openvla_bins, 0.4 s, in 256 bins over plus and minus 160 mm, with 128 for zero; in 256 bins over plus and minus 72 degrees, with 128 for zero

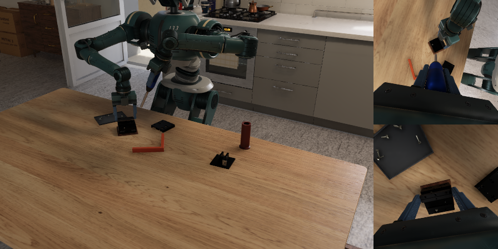R -287 -36 1709, -1 89 45, 97 -10 20, 77. L -143 -179 1500, -38 67 63, 43 -48 77, 35. Base. Camera 1551, 0 -89 -45

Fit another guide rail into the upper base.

129 134 129 128 128 128 155 128 128 128 128 128 128 0 128 128 128
